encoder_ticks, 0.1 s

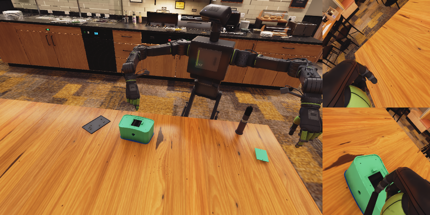R joints 82 52 -81 76 97 -58 -22, 591 -278 148, -2 -1 -100, 74 67 -2, 30, tips 15 15 125, 14 76 125, 6 45 62, -10 43 56, -22 42 51. L joints 111 65 -106 71 85 -60 20, 582 501 252, 0 0 -100, -98 -21 0, 37, tips 15 -11 124, 15 -82 125, 6 -43 74, -10 -40 66, -21 -39 59. Torso joints 369. Base. Camera 1276 195 748, -73 -33 -59, -44 90 5
2978,2639,1131,2913,3157,1386,1795,30,15,15,125,14,76,125,6,45,62,-10,43,56,-22,42,51,3314,2790,838,2859,3016,1360,2277,37,15,-11,124,15,-82,125,6,-43,74,-10,-40,66,-21,-39,59,369,0,0,2048

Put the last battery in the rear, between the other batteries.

2997,2599,1104,2908,3067,1412,1959,15,16,26,123,16,66,124,6,45,62,-10,43,56,-21,41,52,3314,2790,838,2859,3017,1360,2276,37,15,-10,124,15,-81,125,6,-43,74,-10,-40,65,-21,-39,59,369,0,0,2048
